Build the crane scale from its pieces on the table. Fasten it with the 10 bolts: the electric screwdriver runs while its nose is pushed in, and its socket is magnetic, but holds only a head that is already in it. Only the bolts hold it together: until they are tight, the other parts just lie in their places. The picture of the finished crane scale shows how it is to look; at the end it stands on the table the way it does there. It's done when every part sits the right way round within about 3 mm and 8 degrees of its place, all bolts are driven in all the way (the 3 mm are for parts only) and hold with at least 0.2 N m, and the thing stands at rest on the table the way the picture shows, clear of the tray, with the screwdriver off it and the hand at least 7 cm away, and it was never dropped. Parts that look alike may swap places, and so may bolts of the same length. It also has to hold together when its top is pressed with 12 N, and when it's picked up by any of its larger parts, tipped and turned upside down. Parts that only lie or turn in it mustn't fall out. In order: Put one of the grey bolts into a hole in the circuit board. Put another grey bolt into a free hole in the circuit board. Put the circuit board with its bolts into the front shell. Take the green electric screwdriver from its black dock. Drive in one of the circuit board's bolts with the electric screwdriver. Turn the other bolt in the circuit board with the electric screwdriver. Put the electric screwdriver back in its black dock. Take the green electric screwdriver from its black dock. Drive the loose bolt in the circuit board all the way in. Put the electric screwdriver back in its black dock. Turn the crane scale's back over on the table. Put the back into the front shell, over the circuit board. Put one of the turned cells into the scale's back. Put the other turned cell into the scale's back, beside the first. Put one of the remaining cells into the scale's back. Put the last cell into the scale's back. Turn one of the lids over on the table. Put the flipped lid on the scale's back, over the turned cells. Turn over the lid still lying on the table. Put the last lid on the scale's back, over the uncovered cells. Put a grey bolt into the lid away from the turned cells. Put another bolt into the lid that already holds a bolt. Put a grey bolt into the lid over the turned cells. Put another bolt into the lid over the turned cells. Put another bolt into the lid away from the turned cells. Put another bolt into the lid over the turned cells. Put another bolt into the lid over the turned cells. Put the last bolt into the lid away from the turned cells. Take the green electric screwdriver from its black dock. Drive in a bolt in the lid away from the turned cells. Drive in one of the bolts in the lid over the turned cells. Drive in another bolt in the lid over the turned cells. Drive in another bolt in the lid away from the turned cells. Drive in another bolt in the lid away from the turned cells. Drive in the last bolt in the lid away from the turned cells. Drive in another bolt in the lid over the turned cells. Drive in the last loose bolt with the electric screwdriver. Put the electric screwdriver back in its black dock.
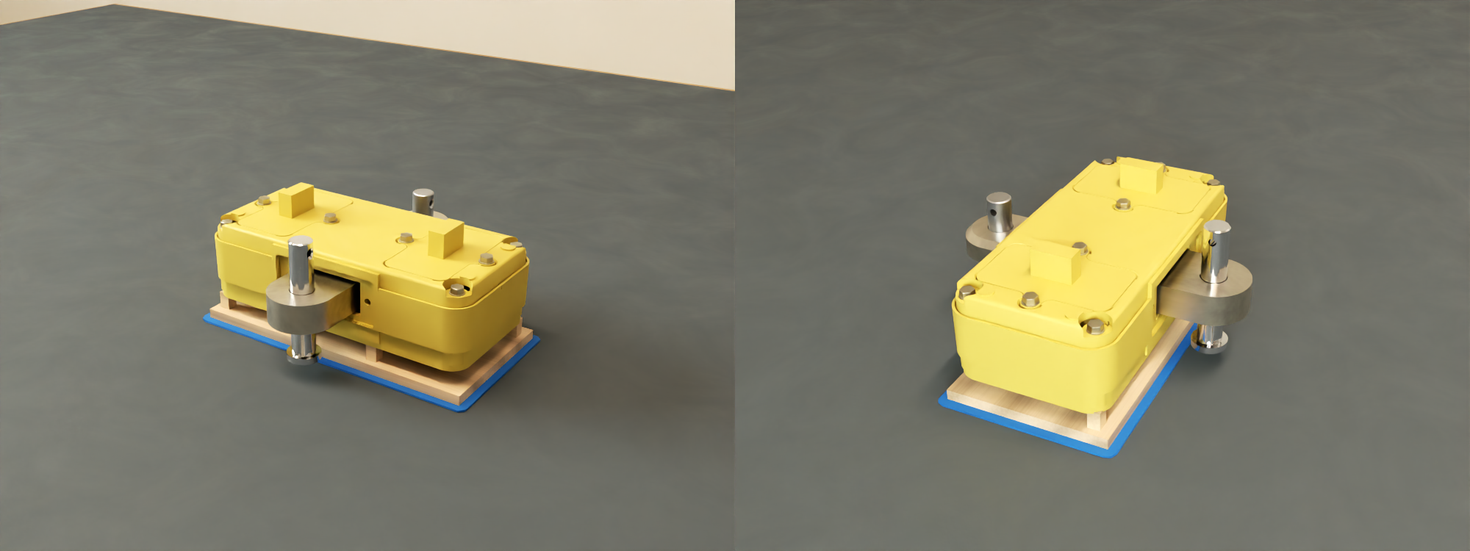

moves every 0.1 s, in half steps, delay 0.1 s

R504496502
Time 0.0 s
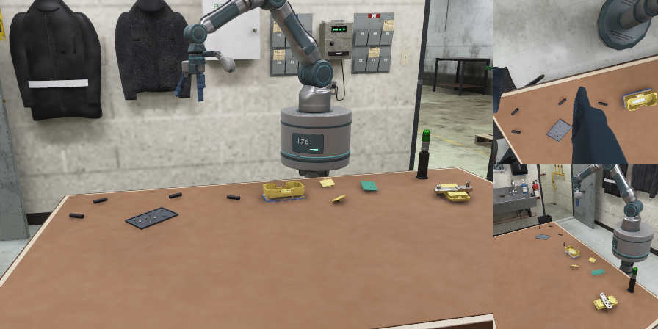C516 R450552659501600501593499464090e526449702

hold
hold
R502498500
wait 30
B501497500
B504491500
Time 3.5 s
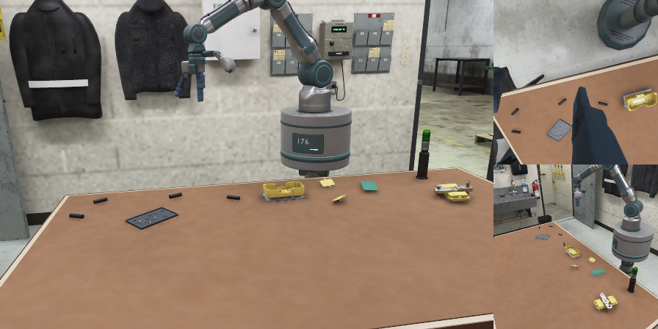C516 R449552659501600501593499464090e525450702

B508483500
B512476500
B515469500
B518462501
B520456501
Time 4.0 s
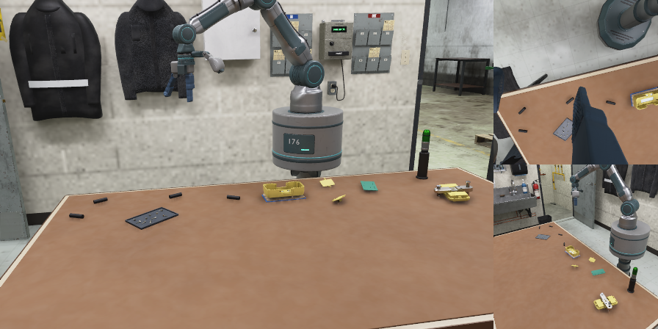C516 R437552658501600501593500464090e514450701

B523451500
B525446500
B527441501
B529438501
B530436500
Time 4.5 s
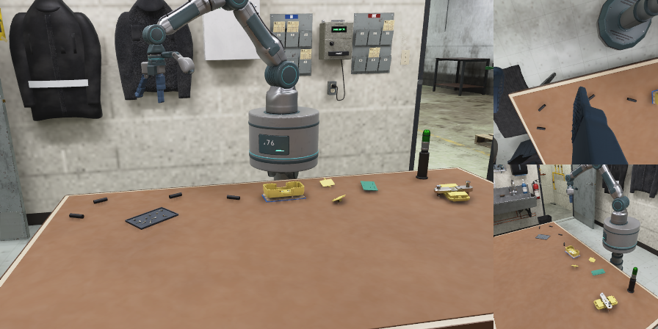C516 R407552656501600501593499464090e486450699

B531434500
B531432501
B532432501
B531434501
B530435500
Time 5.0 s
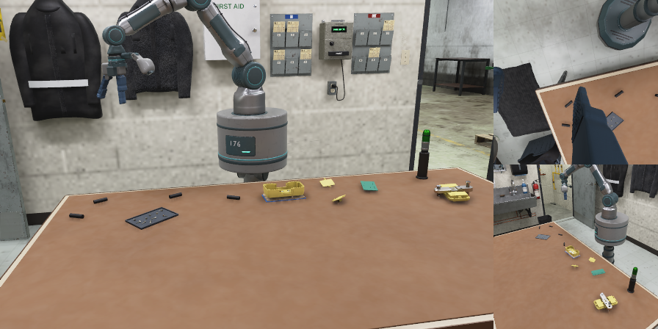C516 R368552653501600501593499464090e448450696

B529437500
B528441501
B526445501
B523450500
B521455500
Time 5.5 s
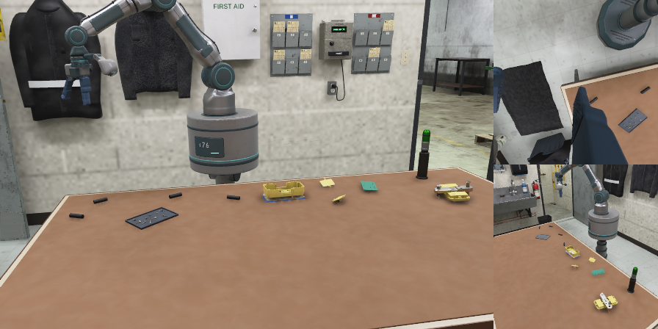C516 R334552650501600501594499465090e413450694

B518461500
B515467501
B512474501
B509482500
B505489500
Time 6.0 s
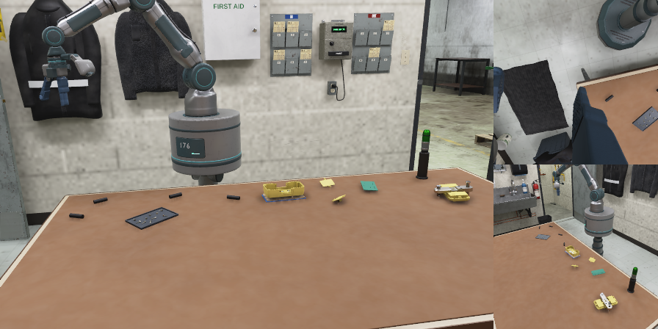C516 R316552649501600501594499465090e392449692

hold
hold
hold
hold
hold
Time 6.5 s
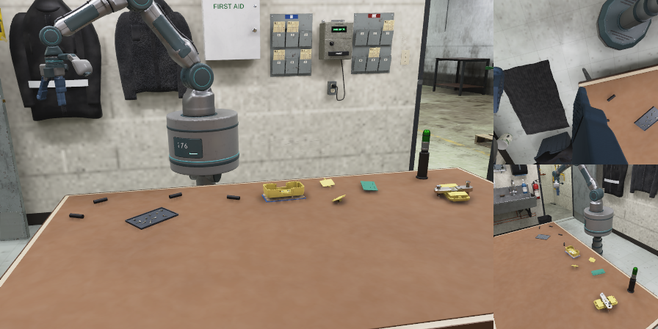C516 R313552649501600501594499465090e389449692

hold
hold
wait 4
R506498498
R514498491500496500500
R529498479500492500491
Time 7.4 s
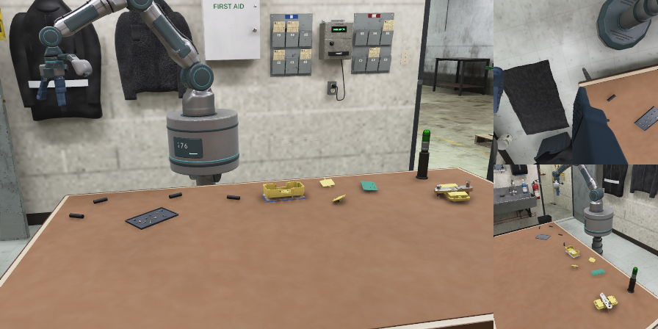C516 R314553648501600501594499465090e389450692

R546496462500486500500
R561494449500482500483
R573496438500478500500
R579498434498476500491
R584500432498476500500
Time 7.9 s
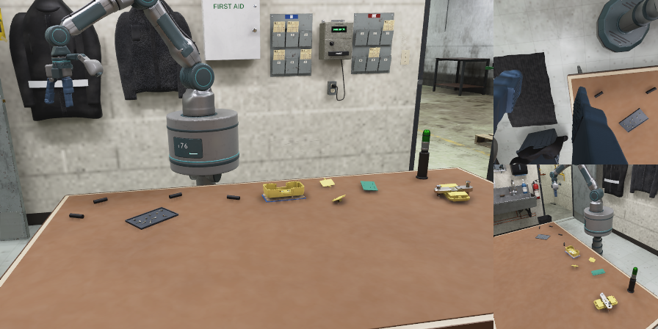C516 R327552636501600501598500480065e395447688

R583498434500476500491
R581496434500476500500
R581496436498476500491
R581498440498476498500
R583498440500474498491
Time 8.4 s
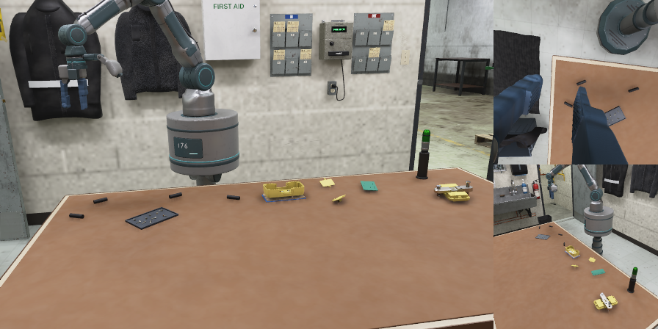C516 R348553618500600501600500502048e404445682

R581498438500474500500
R581496436498476500494
R581498434498476498500
R582498430498476498500
R580500428500476498500
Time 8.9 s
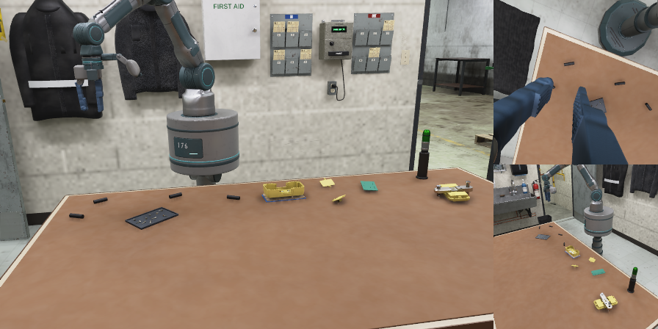C516 R369553602500600501597500524034e412445676

R576498428500476500494
R577500434498476500500
R579500436498476500500
R581500436498474498500
R582500432498474498494
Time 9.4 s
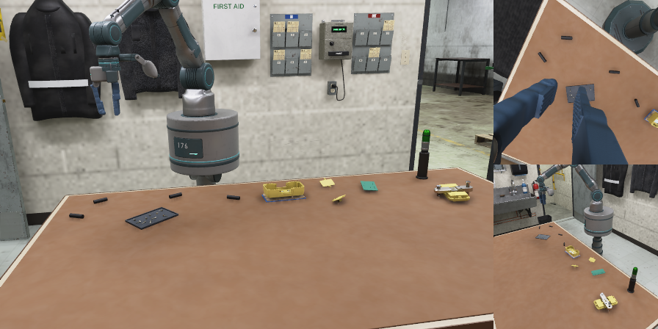C516 R389553583499600501589500545028e419449666

R582498432498476498500
R584494432500476500494
R583494434500476500500
R579496436498476500500
R573500440498478498500
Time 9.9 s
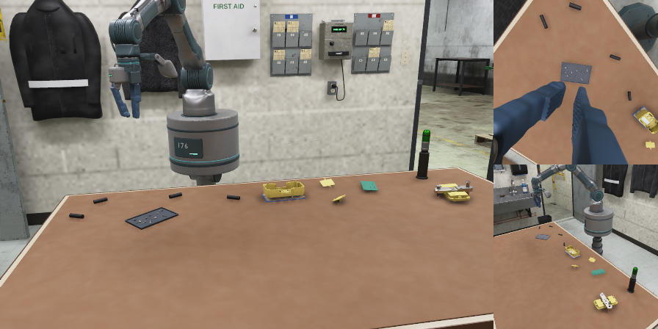C516 R411553565499600502577499564017e427457654

R563500449498480498500
R544500464498486500500
R525498481498492500500
hold
hold
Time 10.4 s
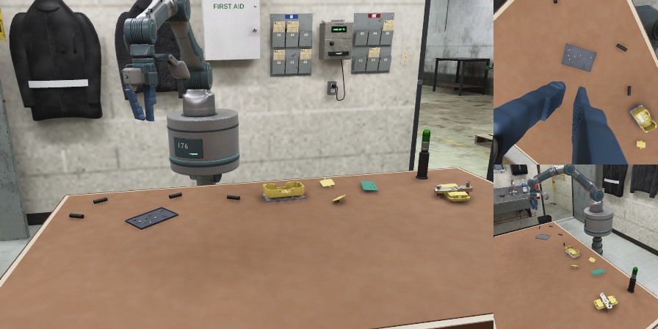C516 R423553554499600501568500574017e433464646

hold
hold
R500498502
R500500502
R500506502
R498516504e498528494
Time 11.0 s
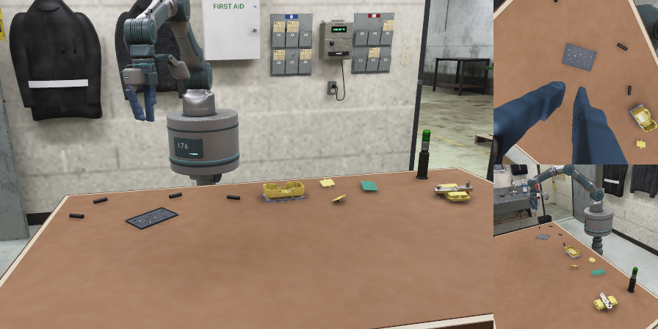C516 R423554554500600501568500574017e433464646

R498526504e498542494
R500536504e498552496
R500540502e498554494
R500552504e498562494
R498560502e498570494
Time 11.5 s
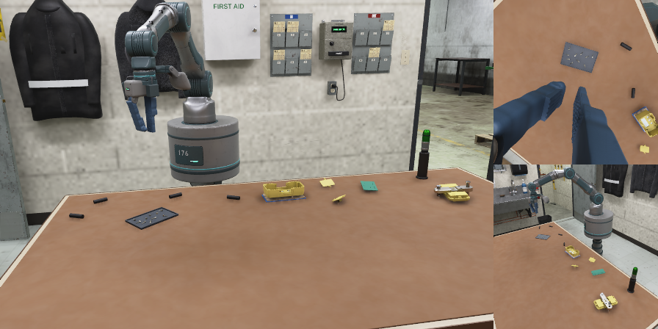C516 R423563554500600501568500574017e433472646

R498566502e498578494
R500568504e498586498
R500570504e500594502
R500572504e500604504
R500576504e500612508
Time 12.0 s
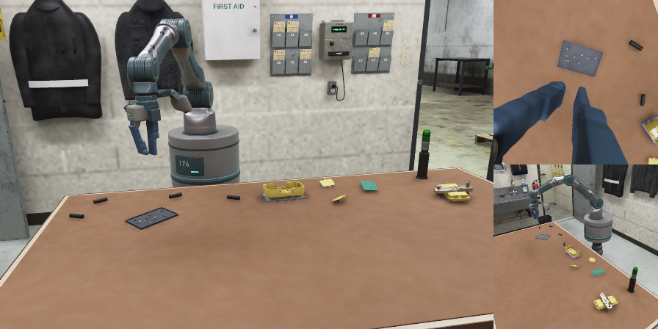C516 R423580554500600501568499574017e433487644

R500574506e499618512
R500568506e501624516
R500564506e501626520
R500560506e501628522
R500554506e501626526
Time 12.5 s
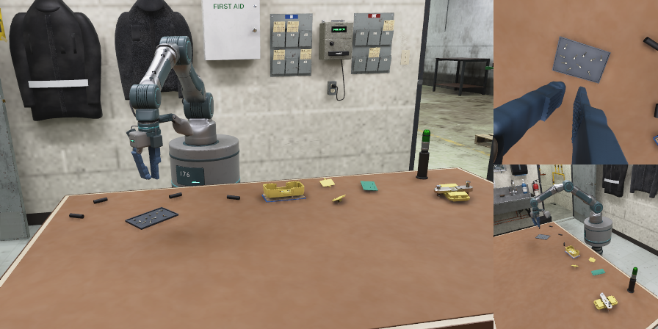C516 R423601554500600503568498574017e433502642

R500544506e503622528
R500536506e503616528
R500526506e503606528
R500516506e503594526
Re501578524
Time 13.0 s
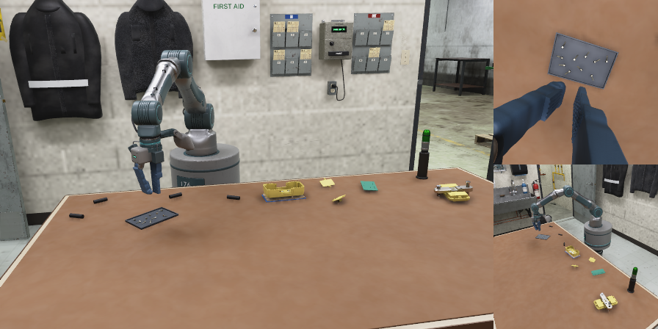C516 R423612554500600502568498574017e433515642

R498498504e501564520
Re501550514
Re500538508
hold
hold
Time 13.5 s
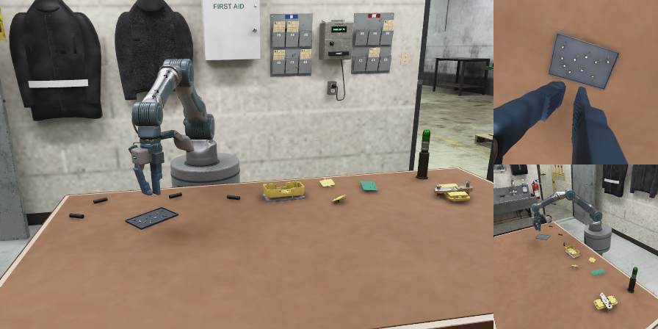C516 R423613554500600501568500574017e433523646

hold
hold
hold
hold
hold
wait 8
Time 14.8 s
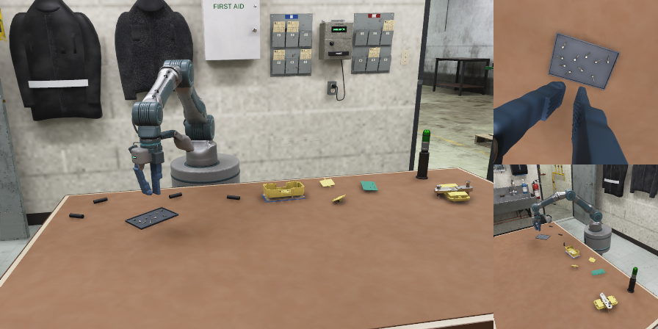C516 R423613554500600501568500574017e433524646

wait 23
R500500506500506500500
R499504512500516500500
R497512524500532500493
R494522536500554500500
R492530546500570500490
R491534550498580500500
